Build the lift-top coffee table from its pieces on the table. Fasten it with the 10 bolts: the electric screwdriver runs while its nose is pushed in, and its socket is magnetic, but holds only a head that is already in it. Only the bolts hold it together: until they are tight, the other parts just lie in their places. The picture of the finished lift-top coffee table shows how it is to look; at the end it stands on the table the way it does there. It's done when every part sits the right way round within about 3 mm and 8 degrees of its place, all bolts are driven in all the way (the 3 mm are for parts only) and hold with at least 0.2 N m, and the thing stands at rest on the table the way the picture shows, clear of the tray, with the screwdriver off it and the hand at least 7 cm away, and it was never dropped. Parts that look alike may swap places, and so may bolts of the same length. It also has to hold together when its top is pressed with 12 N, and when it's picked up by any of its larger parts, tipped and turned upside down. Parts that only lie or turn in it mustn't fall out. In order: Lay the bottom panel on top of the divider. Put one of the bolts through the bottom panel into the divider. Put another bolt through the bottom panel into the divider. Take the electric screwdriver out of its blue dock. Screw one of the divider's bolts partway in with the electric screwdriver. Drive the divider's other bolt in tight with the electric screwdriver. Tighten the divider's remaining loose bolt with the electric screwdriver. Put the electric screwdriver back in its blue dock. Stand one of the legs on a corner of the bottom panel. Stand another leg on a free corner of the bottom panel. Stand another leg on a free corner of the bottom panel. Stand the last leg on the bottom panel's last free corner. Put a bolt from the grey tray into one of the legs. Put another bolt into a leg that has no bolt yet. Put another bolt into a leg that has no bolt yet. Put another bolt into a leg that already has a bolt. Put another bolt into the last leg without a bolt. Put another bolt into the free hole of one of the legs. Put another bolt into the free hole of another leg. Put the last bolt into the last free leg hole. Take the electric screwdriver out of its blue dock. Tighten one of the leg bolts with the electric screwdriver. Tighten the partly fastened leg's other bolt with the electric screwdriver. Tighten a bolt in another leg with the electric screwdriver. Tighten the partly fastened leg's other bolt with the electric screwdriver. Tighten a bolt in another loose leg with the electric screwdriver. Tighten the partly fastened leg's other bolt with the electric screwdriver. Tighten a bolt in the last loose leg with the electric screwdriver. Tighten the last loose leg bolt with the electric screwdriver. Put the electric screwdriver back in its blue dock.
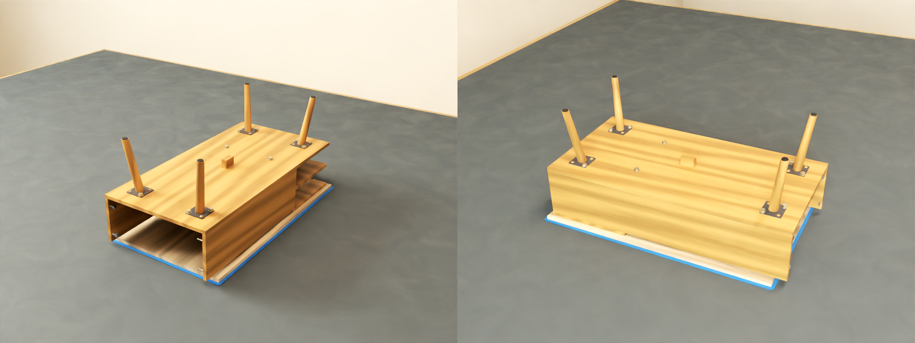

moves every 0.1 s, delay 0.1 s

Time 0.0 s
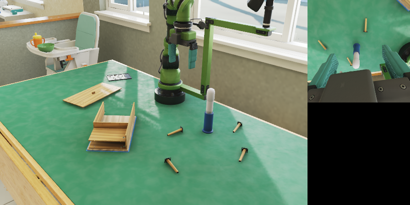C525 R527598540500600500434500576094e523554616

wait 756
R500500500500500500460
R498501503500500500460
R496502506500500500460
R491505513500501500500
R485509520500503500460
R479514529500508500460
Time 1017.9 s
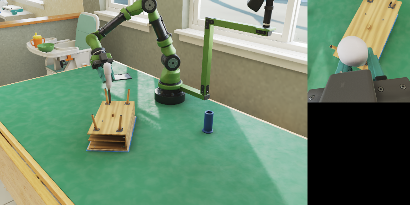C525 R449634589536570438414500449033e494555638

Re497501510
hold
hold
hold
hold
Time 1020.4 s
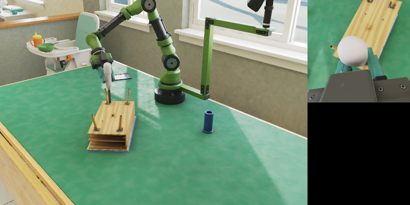C525 R449634589536570438414500449033e494555641

hold
hold
hold
hold
hold
hold
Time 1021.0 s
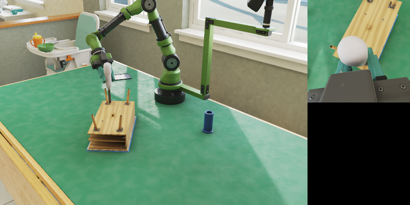C525 R449634589536570438414500449033e494555641

hold
hold
hold
hold
hold
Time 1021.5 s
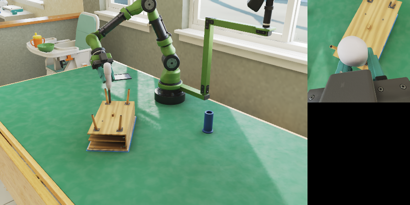C525 R449634589536570438414500449033e494555641

hold
hold
hold
hold
hold
hold
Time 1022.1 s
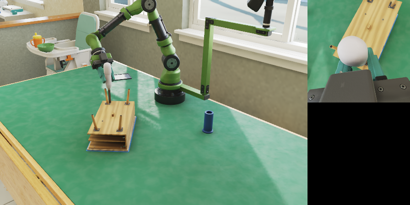C525 R449634589536570438414500449033e494555641

hold
hold
hold
hold
hold
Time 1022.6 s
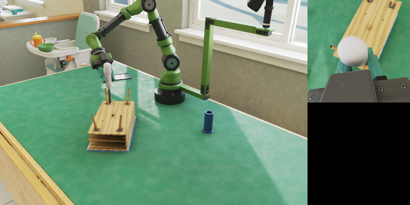C525 R449634589536570438414500449033e494555641

hold
hold
hold
hold
R501505501
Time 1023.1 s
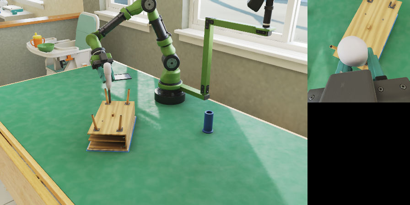C525 R449634589536570438414500449033e494555641

R501501500
R501496499
R501493499
R500491499
R501490500
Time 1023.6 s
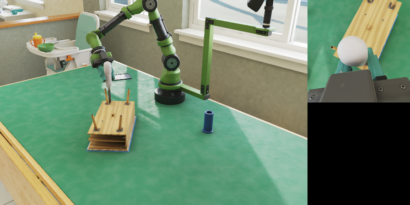C525 R449631588536571439414500449033e495554641

R501493500
R502494499
R503493495
R503492487
R501493483
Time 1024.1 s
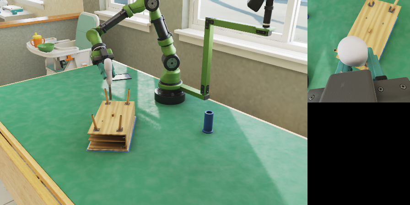C525 R451627586536571439414500449033e497553640

R497495486
R492497493
R484499500
R481501503
R487503504
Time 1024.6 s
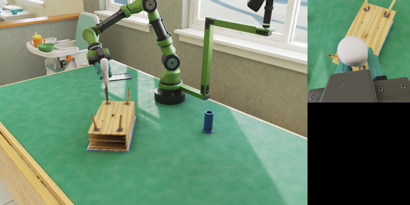C525 R445626582536571439414500449033e493555639

R495504504
R500504503
R501503502
hold
R500500500
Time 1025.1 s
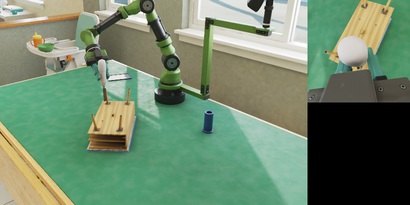C525 R444628584536571439414500449033e491556639

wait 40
R500500500
R501502500
R501504500
R501504500
R500504500
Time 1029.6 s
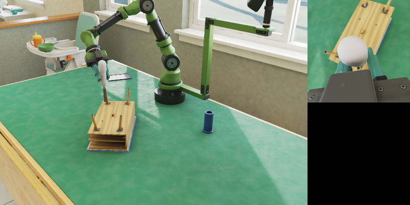C525 R444630584536571439414500449033e491556639

R500503500
R500503501
R500503501
R500505501
R500506501
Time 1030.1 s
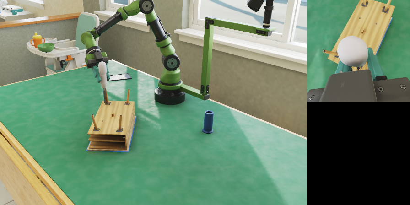C525 R444631584536570439414500449033e490556639

R500507502
R501507502
R502508501
hold
hold
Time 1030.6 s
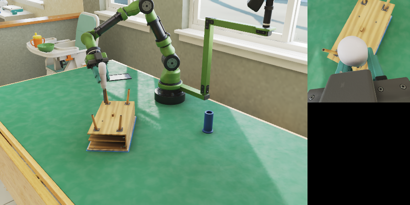C525 R444632584536571439414500449033e490556639

hold
hold
hold
hold
hold
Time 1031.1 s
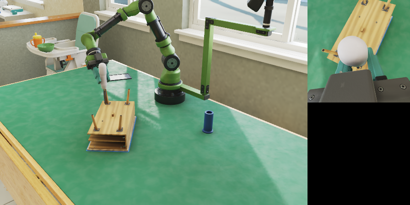C525 R444633584536570439414500449033e490556639

R501506501
R501507501
hold
R501507501
R501508501
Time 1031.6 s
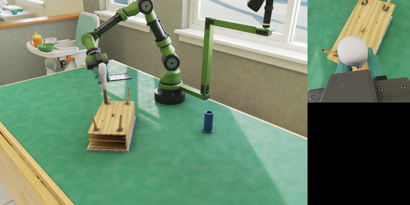C525 R444633584536570439414500449033e490556639

hold
hold
hold
hold
hold
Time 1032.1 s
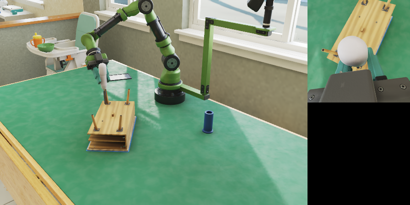C525 R444633584536570438414500449033e490556639

hold
R501508501
hold
hold
hold
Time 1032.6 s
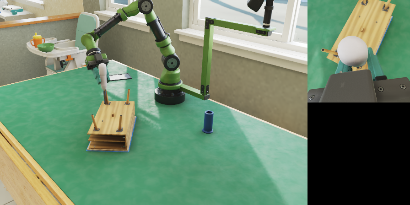C525 R444633584536570438414500449033e490556639

hold
hold
hold
hold
R501508501
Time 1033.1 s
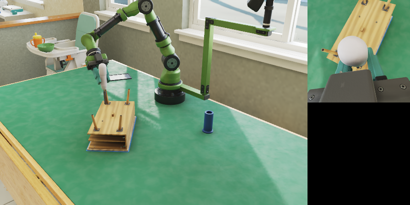C525 R444633584536570438414500449033e490556639

hold
hold
hold
hold
hold
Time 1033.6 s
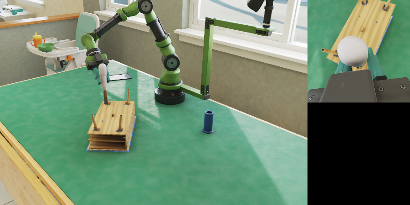C525 R444633584536570438414500449033e490557639

hold
hold
hold
R501508501
hold
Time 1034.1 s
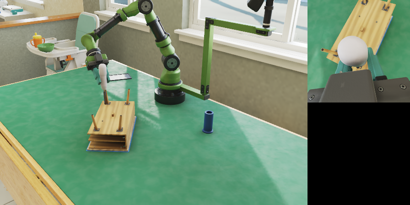C525 R444633584536570438414499449033e489557639

hold
hold
R501507501
hold
hold
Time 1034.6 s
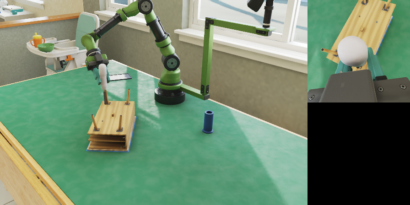C525 R444634584536570439414499448033e489557639

hold
R501508501
hold
hold
hold
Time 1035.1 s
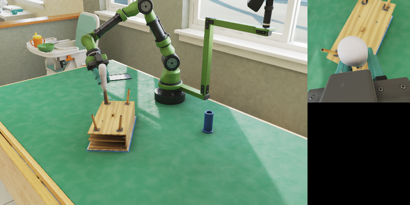C525 R444634584536570438414500449033e489557639

hold
Re495502510
hold
hold
hold
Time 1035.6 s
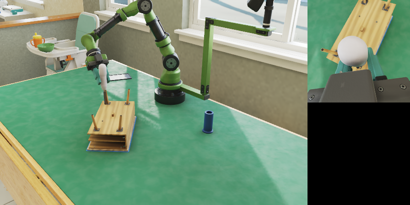C525 R444634584536570438414500449033e489557642

hold
hold
hold
hold
hold
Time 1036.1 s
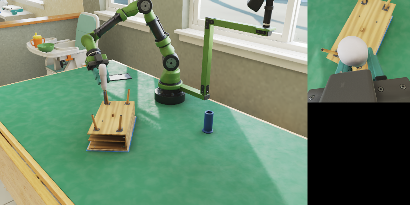C525 R444634584536570438414500449033e489557642

hold
hold
hold
hold
hold
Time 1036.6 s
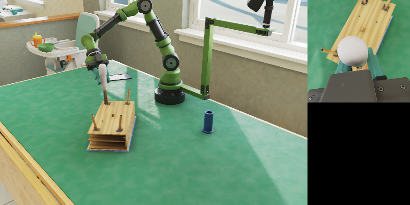C525 R444634584536570438414500449033e489557642

hold
hold
hold
hold
hold
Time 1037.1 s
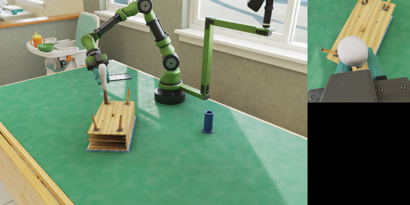C525 R444634584536570438414500449033e489557642

hold
hold
hold
hold
hold
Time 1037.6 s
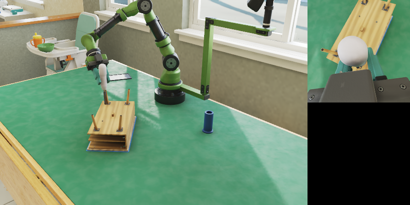C525 R444634584536570438414500449033e489557642

hold
hold
hold
hold
hold
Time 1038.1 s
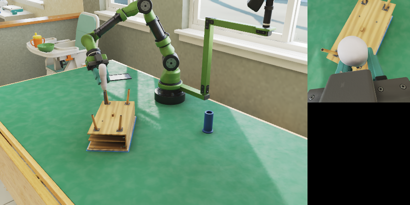C525 R444634584536570438414500449033e489557642

hold
hold
hold
hold
hold
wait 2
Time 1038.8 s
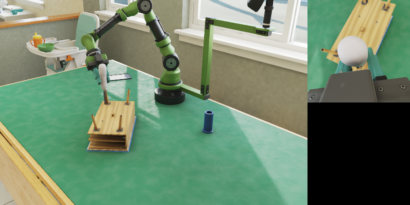C525 R444634584536570438414500449033e489557642

hold
hold
hold
hold
hold
hold
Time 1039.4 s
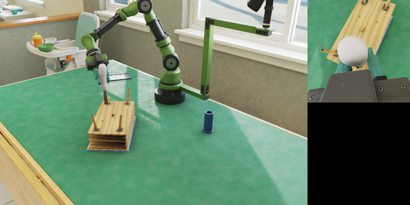C525 R444634584536570438414500449033e489557642

hold
hold
hold
hold
hold
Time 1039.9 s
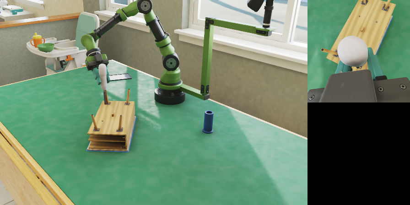C525 R444634584536570438414500449033e489557642

hold
hold
R501504500
R501500499
R501495498
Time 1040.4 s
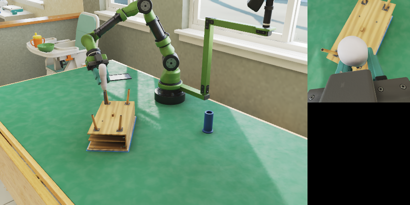C525 R444633584536570439414500449033e489557642

R501492498
R500491497
R499491497
R497493495
R496495489
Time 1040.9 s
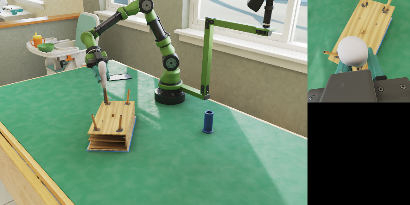C525 R444630583536571439414500449033e490556641

R496496476
R497497463
R498497453
R498497449
R497497447
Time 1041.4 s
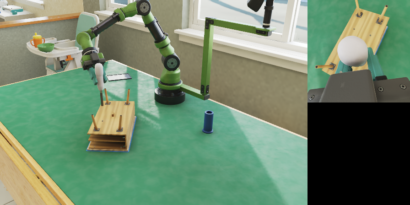C525 R443628565537571440414501449033e484560634

R495497447
R496497447
R498498448
R499499454
R499499463
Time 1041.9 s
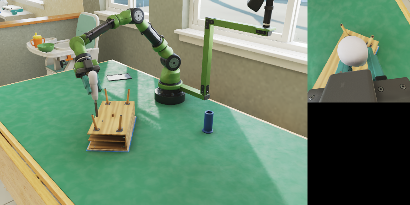C525 R441627537537571440414501448033e476569621

R499501475
R500502485
R500503492
R501503497
R501502499
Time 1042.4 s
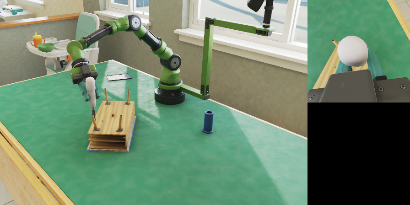C525 R441629527536571439414500449033e475573616

R500500500
hold
hold
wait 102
R500501499
R500503498
